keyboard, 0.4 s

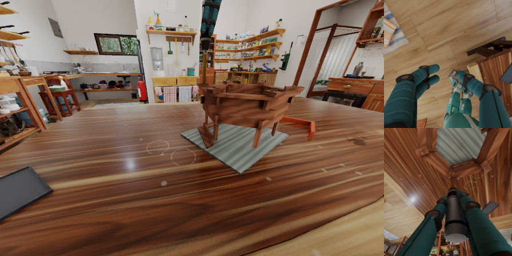R 50 -116 477, -21 97 8, -12 5 -99, 18, tips 0 -7 154, 12 26 158, -12 29 158. L -597 -60 -227, 0 100 0, 22 0 98, 33, tips 0 26 146, 12 -24 147, -12 -24 146. Base. Head -44 25. Camera 231, 0 42 91, 100 0 0

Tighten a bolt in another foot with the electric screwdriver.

R> f1 x15 L> x1
